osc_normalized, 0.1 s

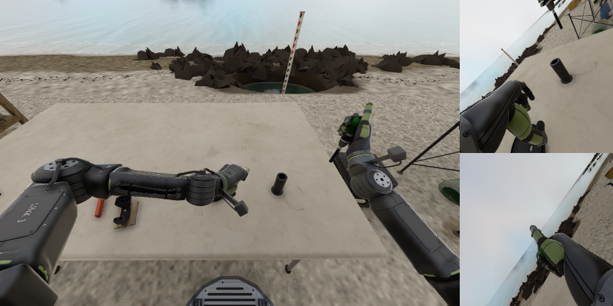R 552 -345 303, 82 54 19, 52 -84 16, 0, tips 66 95 80, 22 45 81, 5 36 71, -11 33 68, -29 47 75. L 426 -33 93, 20 -15 -97, -78 57 -25, 31, tips 16 -15 110, 15 -79 111, 6 -43 74, -10 -40 66, -21 -39 60. Base. Head 0 45. Camera 103 -1 589, 71 0 -71, 0 -100 0

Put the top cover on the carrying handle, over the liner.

[0.000, 0.000, 0.000, 0.000, 0.000, 0.000, 1.00, 0.000, 0.000, 0.000, 0.000, 0.000, 0.000, 0.000, 0.000, 0.000, 0.000, 0.000, 0.000, 0.000, 0.000, 0.000, 0.010, 0.035, -0.014, 0.007, 0.010, 0.187, 0.64, 0.001, -0.016, 0.000, 0.001, 0.024, 0.002, 0.000, 0.000, 0.000, 0.000, 0.000, 0.000, 0.000, 0.000, 0.000, 0.000, 0.000, 0.000, 0.000, 0.000]
